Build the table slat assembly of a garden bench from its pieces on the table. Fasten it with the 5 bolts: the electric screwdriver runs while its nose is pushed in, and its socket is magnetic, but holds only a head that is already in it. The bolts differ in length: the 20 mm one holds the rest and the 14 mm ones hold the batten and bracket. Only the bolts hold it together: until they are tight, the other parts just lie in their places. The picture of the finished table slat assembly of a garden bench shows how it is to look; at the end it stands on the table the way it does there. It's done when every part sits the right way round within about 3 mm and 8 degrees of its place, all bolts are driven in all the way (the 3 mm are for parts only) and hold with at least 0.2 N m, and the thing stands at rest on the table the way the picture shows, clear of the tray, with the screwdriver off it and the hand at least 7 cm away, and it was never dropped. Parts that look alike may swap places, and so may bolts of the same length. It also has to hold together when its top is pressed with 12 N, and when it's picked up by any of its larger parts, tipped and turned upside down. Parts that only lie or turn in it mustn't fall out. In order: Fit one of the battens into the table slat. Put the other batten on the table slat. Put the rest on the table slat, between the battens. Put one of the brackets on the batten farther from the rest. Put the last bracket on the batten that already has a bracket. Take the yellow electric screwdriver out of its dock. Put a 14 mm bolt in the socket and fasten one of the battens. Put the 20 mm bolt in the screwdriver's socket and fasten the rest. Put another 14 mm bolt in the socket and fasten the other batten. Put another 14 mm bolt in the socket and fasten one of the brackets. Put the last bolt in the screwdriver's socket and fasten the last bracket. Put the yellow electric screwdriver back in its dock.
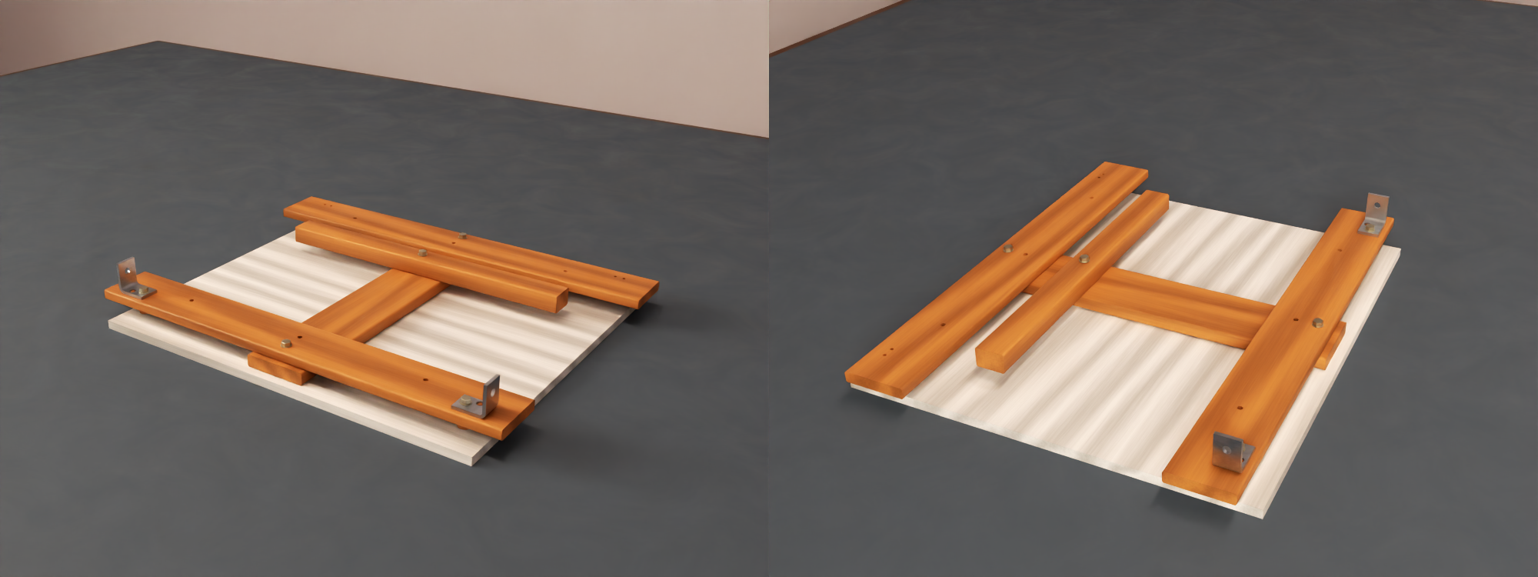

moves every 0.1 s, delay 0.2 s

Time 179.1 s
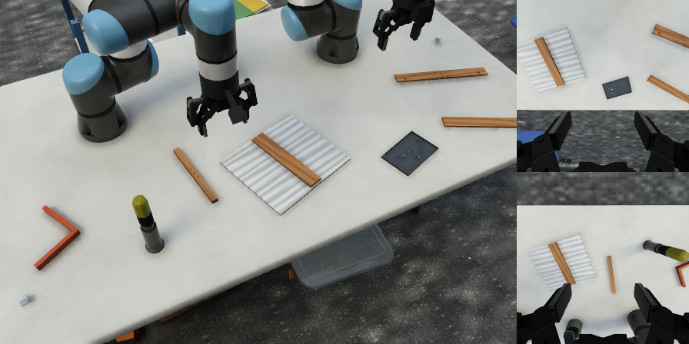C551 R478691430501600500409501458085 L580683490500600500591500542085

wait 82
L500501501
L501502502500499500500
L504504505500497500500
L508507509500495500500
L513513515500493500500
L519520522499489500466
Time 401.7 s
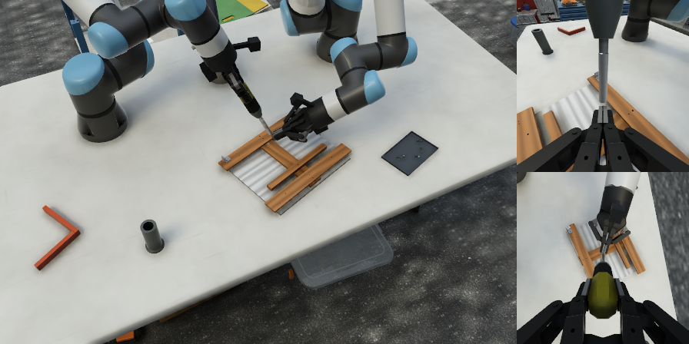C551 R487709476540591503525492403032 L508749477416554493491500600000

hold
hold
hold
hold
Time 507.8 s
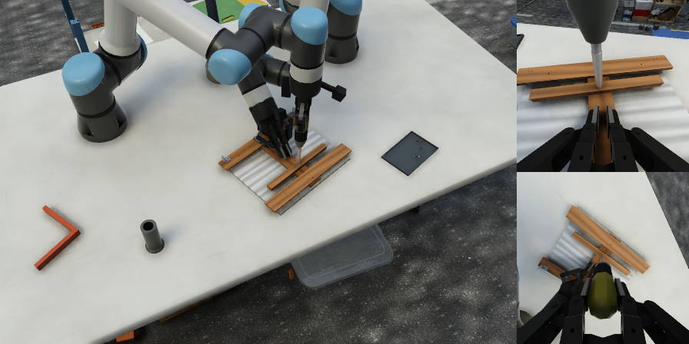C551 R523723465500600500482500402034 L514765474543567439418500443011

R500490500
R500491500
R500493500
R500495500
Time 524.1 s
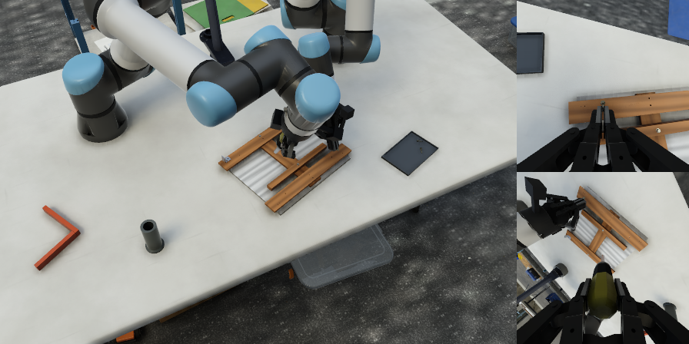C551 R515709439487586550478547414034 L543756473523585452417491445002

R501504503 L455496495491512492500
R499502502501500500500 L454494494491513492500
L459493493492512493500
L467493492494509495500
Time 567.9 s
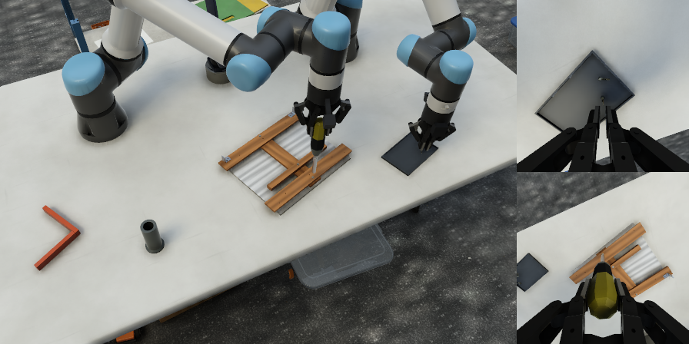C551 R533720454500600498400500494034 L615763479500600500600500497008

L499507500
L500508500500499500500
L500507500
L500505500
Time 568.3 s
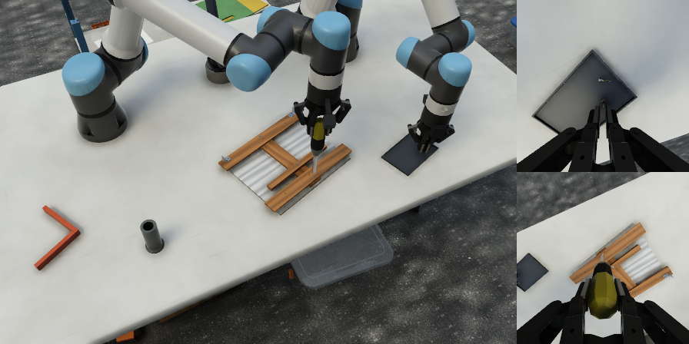C551 R533720454500600498400500494034 L615766479500600500600500497008

L500503500
L500502500
L500502500
hold
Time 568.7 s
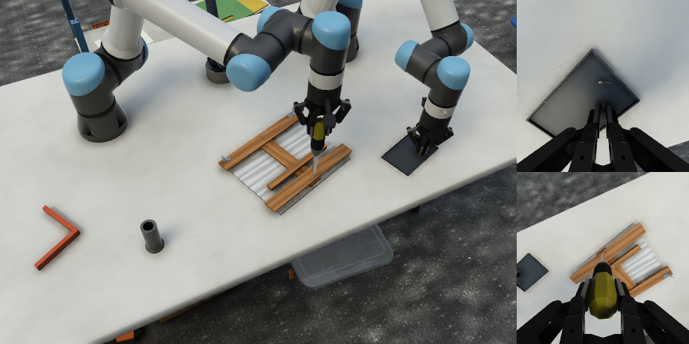C551 R533720454500600498400500494034 L615768479500600500600500498008

L500500500500500500495
L500500500500500500492
hold
hold
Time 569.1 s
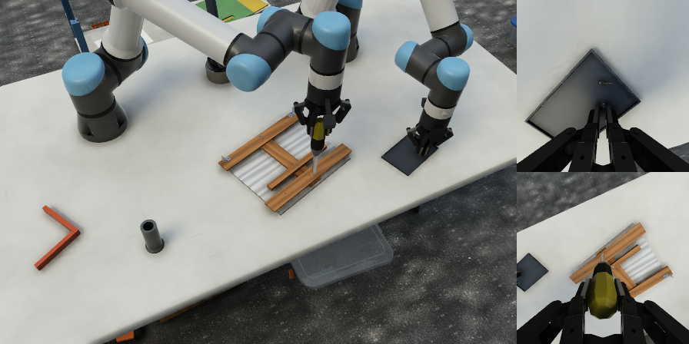C551 R533720454500600498400500494034 L615768479500600500600500498008

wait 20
R500498501
R499497501 L501498500
R497495502500500499500 L501495500
R493492504499500496500 L500490500
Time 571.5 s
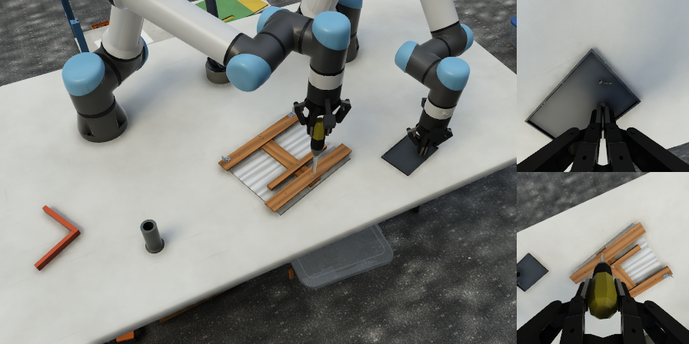C551 R533720454500600498400500494034 L615768479500600500600500498002

R486489509498500493500 L494487499502498501500
R478487515497500490500 L483484496505493503500
R473488518497500488500 L471485495508487505500
R471489520497500486500 L463488495510483507500
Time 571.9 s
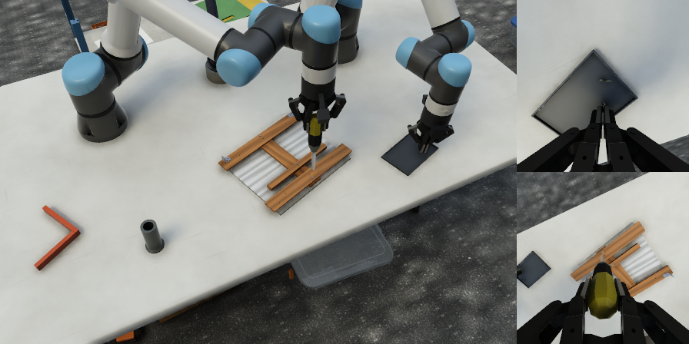C551 R529716457508600496400507494034 L613764479499600502600501500002

R469491521497500486500 L457491494511481509500
R469492521496500486500 L454494493512480510500
R470493521496500486500 L454495493512479510500
R471495520497500487500 L454497495512479510500
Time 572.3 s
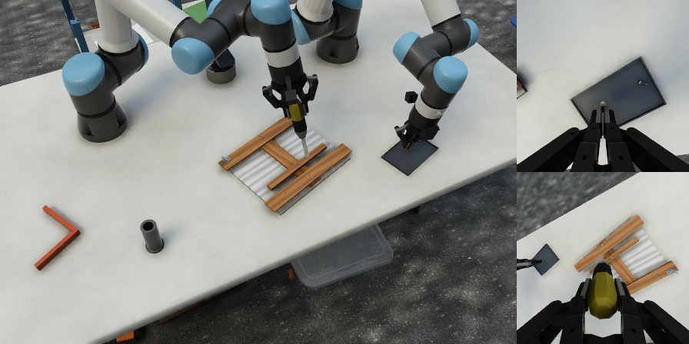C551 R516712466528596491404528493034 L596759476486598514596509527002

R474497518497500487500 L452498495511479510500
R480498515497500489500 L453499494511480510500
R486500511498500492500 L454498493512479511500
R494504505499500496500 L454497494512479511500
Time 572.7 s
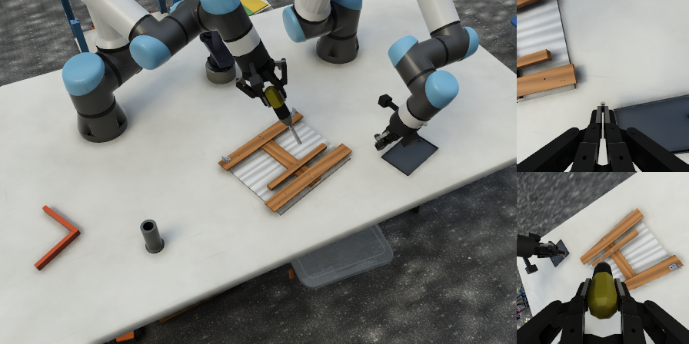C551 R504710474547587486412546490034 L576758474468592524582514556002

R500506501500500498500 L454497494511480510500
R501504500 L453497494511480510500
R501501500 L454496493511480510500
L453494493510480509500
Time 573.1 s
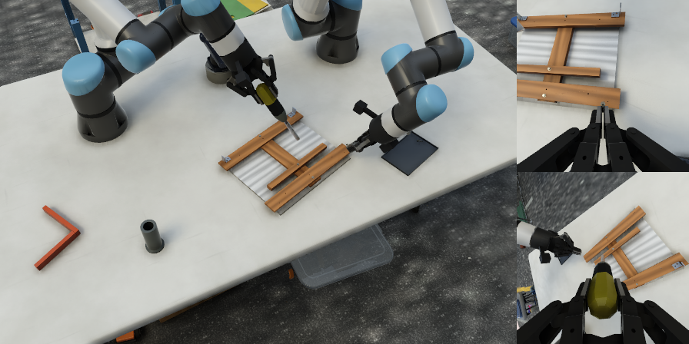C551 R502712476552584485415551490034 L556756472449582527559511580002

L455493494509482508500
R499499500500500499500 L461492495508485507500
L471492497506489506500
R500499500 L482492499503493504500
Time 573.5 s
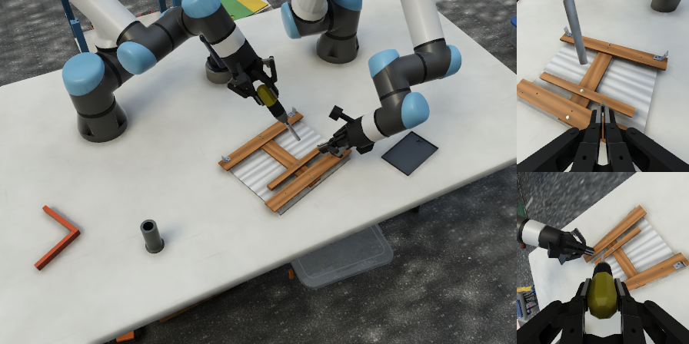C551 R502712476552584485415551490034 L536753469433571523535503594002

L490493500
L495495500500499501500
L497497500
hold
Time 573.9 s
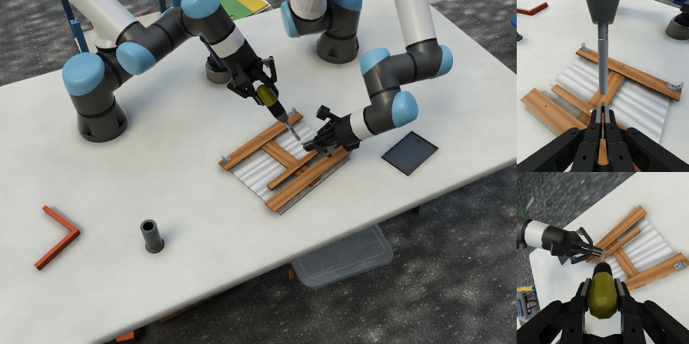C551 R502712476553584485415552490034 L529750469429567520526500596002

hold
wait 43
L500499501
L500499502
L499498501
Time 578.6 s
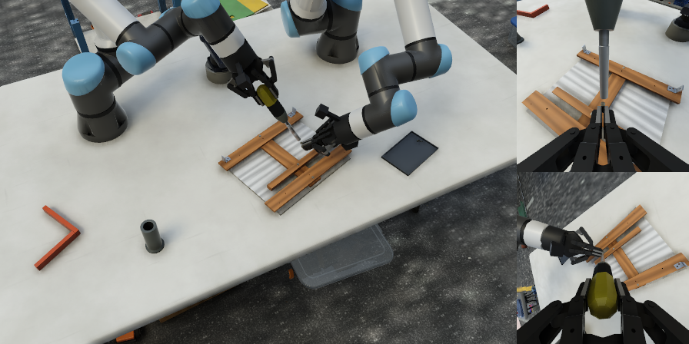C551 R502712476553584485415552490034 L529750469428567519526500596002

L498497501
L498497501
L498497500
hold
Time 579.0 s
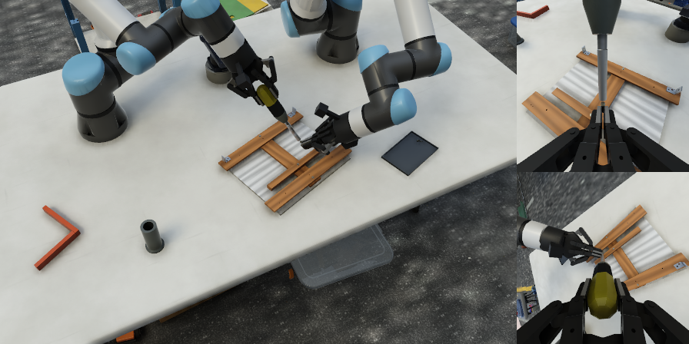C551 R502712476553584485415552490034 L528749470428567519526500596002

L499498500
L499498501
R500499500499499500500
R500499500497495500500 L499499500
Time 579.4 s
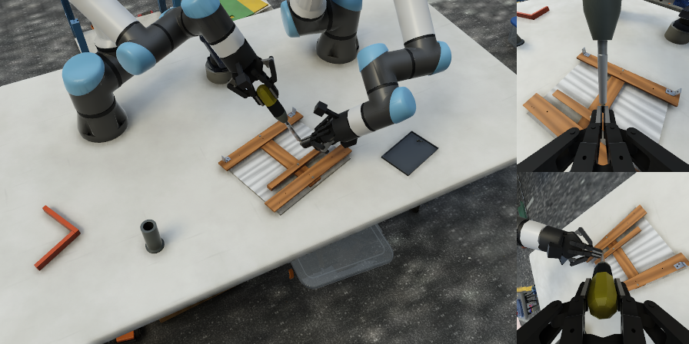C551 R502712476553584485415552490034 L528748470428567519526500596002

R500500500495492501500
R500500500494490501500
R500500500493490502500
R500500500493490502500
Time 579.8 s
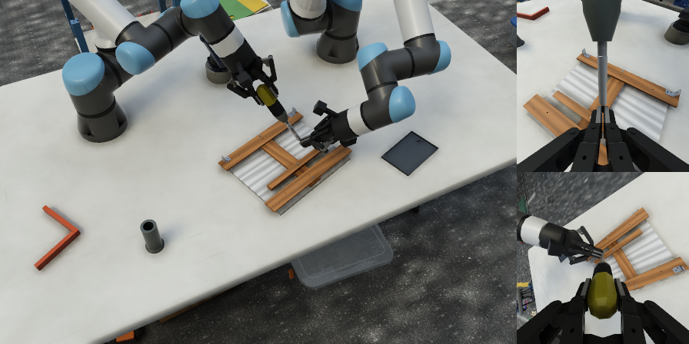C551 R502712476553584485416550480034 L528748470429567519526500596002

R500500500494491501500
R500500500497494501500
hold
hold
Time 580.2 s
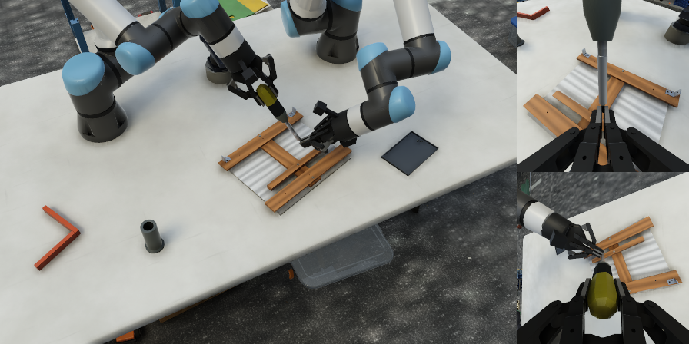C551 R502712477553583485419545464034 L528748470428567519526500596002

hold
R500500500500500500500
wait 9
R501500500498498500500
R501499500495493501500
R500499500493488502500
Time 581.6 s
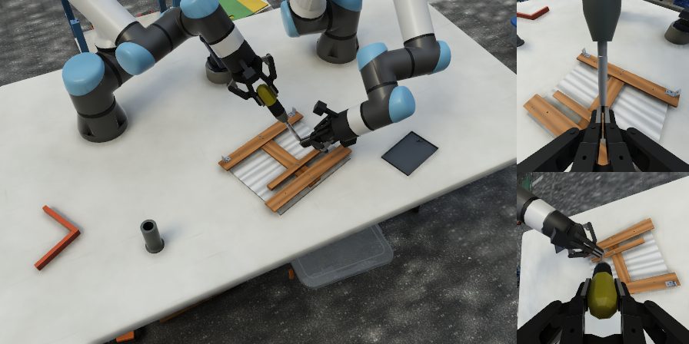C551 R502712477553583485419545463034 L528748470429567519526500596002

R500500500492487502500
R500500500492487502500
R500500500492487502500
R500500500494490502500
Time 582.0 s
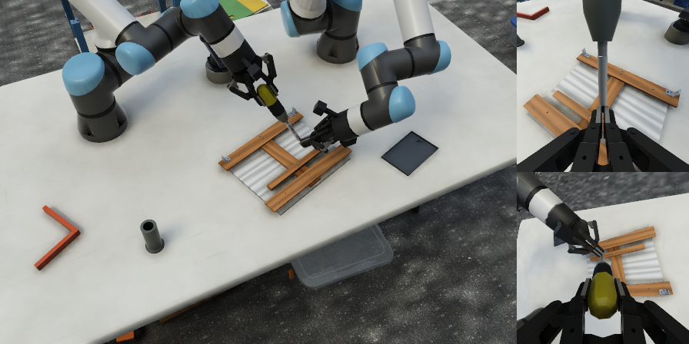C551 R502712477553583485426538445034 L528748470429567519526500596002

R500500500497495501500
hold
hold
hold
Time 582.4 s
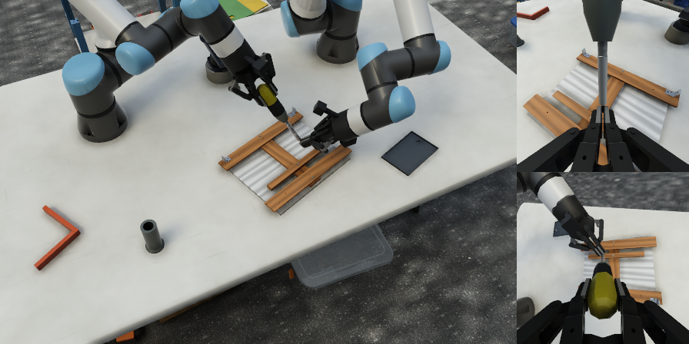C551 R502712477553583485432532434034 L528748470429567519526500596002

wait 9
L500499500
hold
R500500500499498500500
R500500500496493501500
R501500500493489502500 L499499500
R501500500492487502500
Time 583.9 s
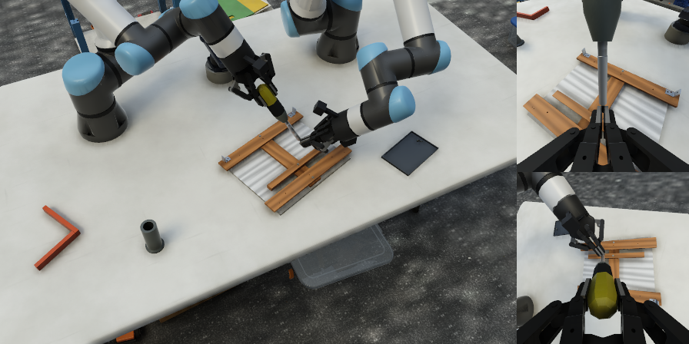C551 R502712477554583485435529430034 L528748470429567519526500596002

R500500500492487502500
R500500500492487502500 L500499500
R500499500493489502500
R500499500496494501500
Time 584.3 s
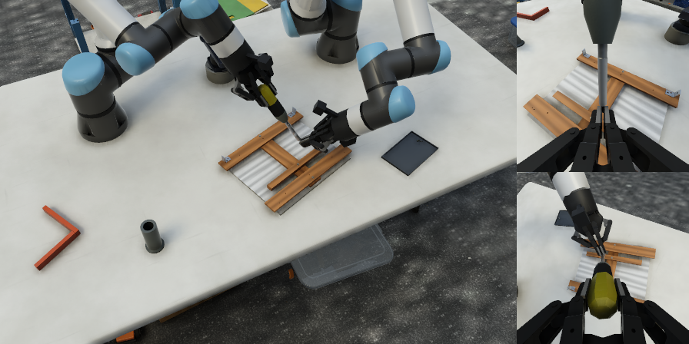C551 R502712477554583485449518416034 L527747470428567519526500596002

hold
hold
hold
hold
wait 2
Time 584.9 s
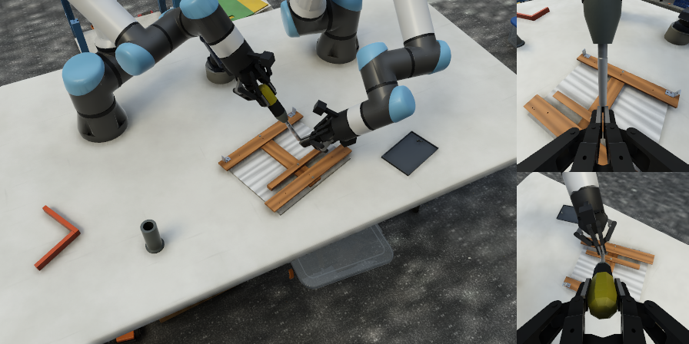C551 R502712477554583485454514413034 L527747470428567519526500596002

hold
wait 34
L500501500500500500514
L500501500500500500505
hold
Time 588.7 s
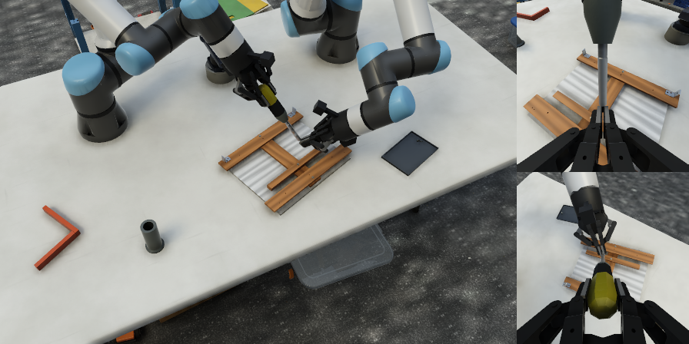C551 R502712477554583485454514413034 L527747470428567519526500596002

hold
hold
L501499500
L503498499
